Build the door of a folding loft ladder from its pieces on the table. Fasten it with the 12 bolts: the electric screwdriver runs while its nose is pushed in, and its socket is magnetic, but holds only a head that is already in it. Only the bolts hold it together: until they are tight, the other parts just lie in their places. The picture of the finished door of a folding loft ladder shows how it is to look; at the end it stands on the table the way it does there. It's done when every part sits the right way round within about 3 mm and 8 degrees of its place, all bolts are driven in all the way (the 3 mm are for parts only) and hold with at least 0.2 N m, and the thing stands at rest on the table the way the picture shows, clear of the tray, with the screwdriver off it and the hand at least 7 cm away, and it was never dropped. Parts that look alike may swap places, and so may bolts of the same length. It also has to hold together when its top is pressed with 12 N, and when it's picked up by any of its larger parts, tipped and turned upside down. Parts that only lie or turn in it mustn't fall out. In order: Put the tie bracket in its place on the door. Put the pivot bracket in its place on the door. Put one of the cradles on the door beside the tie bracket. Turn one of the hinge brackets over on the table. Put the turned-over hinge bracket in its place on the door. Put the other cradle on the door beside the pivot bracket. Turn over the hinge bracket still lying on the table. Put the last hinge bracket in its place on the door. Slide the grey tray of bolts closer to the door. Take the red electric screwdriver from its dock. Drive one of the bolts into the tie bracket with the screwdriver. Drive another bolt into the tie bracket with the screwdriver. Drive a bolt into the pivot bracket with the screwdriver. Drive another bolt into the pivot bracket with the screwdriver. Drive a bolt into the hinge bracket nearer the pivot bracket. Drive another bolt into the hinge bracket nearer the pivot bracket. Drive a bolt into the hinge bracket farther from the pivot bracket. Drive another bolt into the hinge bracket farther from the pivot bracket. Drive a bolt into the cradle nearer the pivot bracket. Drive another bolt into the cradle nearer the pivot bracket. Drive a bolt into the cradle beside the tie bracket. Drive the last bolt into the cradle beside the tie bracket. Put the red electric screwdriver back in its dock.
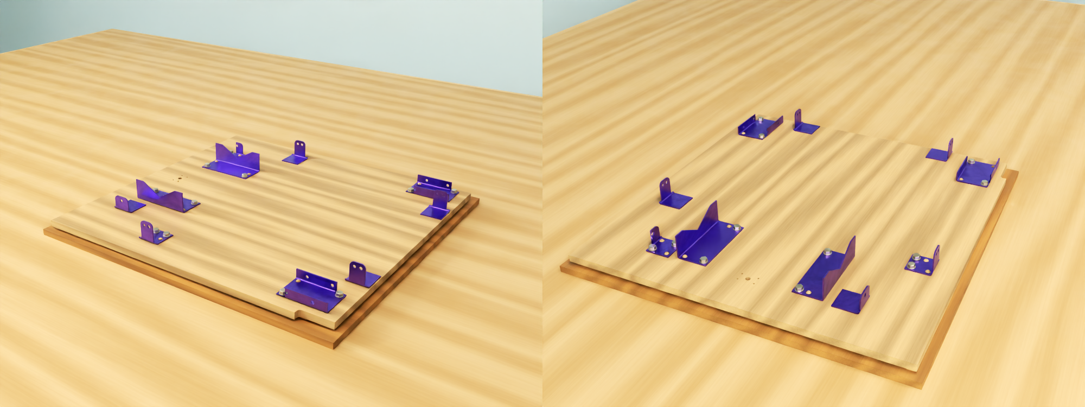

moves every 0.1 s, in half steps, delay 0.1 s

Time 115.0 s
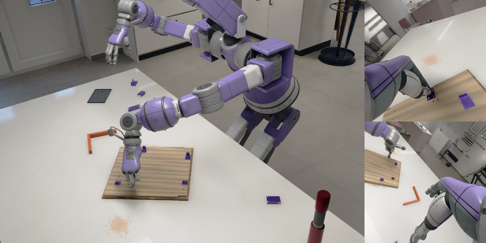C533 R420670641500600500446501416096t515488623i521606624m504606625r487607622e462660717 L438735505500600496498504600000t515459625i516448626m506456566r490458559e511667536

L500528502
L500524502496500501500
L500514500
L500508500
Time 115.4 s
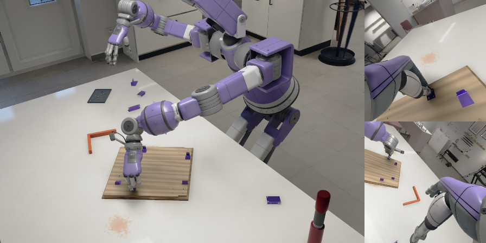C533 R420670641500600500446501416096t515488623i521606624m504606625r487607622e462660717 L438740506499600492497508600000t515459625i516448626m506456566r490458559e510671537

hold
hold
Lt502493498
hold
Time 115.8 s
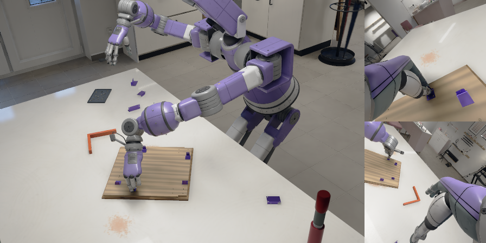C533 R420670641500600500446501416096t515488623i521606624m504606625r487607622e462660717 L438741505499600492497508600000t515459625i516448626m506456566r490458559e510671538

hold
hold
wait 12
L500502500t501494498
hold
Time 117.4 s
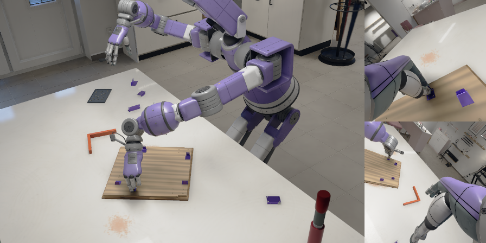C533 R420670641500600500446501416096t515488623i521606624m504606625r487607622e462660717 L438741505499600492497508600000t515459625i516447626m506456566r490458559e510671538

hold
L500502498
hold
L502502500
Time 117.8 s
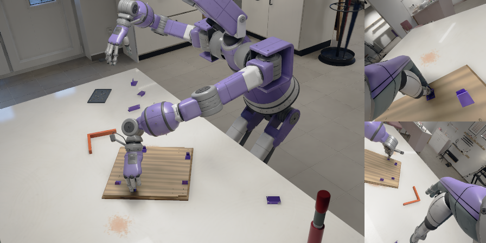C533 R420670641500600500446501416096t515488623i521606624m504606625r487607622e462660717 L438741505499600492497508600000t515459625i516448626m506456566r490458559e510671538

L502500501
L501500504
L499500504
L497500503
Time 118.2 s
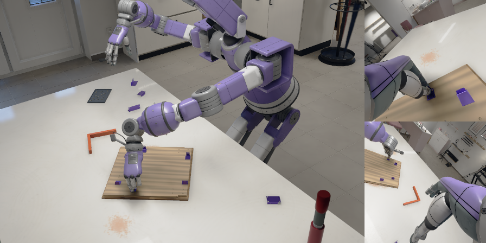C533 R420670641500600500446501416096t515488623i521606624m504606625r487607622e462660717 L439741506499600492497508600000t515459625i516447626m506456566r490458559e511671537

L494500501
L494500499
hold
L499502496t502494498
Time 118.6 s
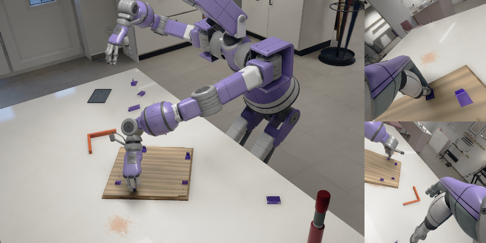C533 R420670641500600500446501416096t515488623i521606624m504606625r487607622e462660717 L438741506499600492497508600000t514459624i516447626m506456566r490458559e510672538

L503502495
hold
L504500499
L504500501
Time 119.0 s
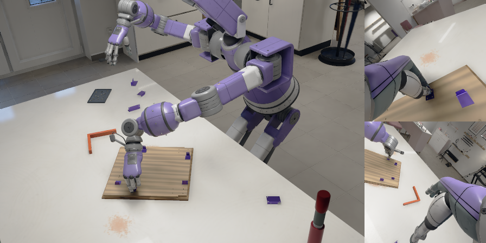C533 R420670641500600500446501416096t515488623i521606624m504606625r487607622e462660717 L438741505499600492497508600000t515459624i516447626m506456566r490458559e510672538

L503500503
L499500504
L497500503
L498502499
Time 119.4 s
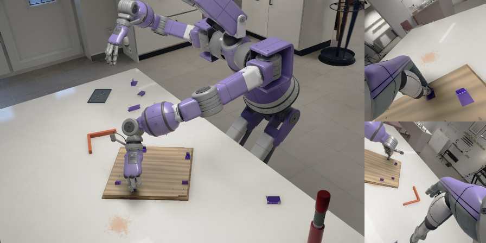C533 R420670641500600500446501416096t515488623i521606624m504606625r487607622e462660717 L438741506499600492497508600000t515459624i516447626m506456566r490458559e511671537

hold
L498502499
hold
Li501507497
